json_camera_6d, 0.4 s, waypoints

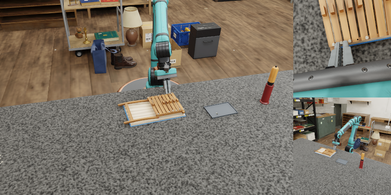R 114 -33 1435, 12 98 17, -96 16 -23, 6. Base. Camera 855, 0 -81 -58
{"arm": {"position": [0.114, -0.033, 1.435], "rotation": [0.255, 0.139, -0.957, -0.959, 0.159, -0.233], "gripper": 0.006}, "base": [0.000, 0.000, 0.000]}

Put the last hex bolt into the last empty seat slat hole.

{"arm": {"position": [0.113, -0.036, 1.433], "rotation": [0.256, 0.140, -0.957, -0.959, 0.159, -0.233], "gripper": 0.021}, "base": [0.000, 0.000, 0.000]}
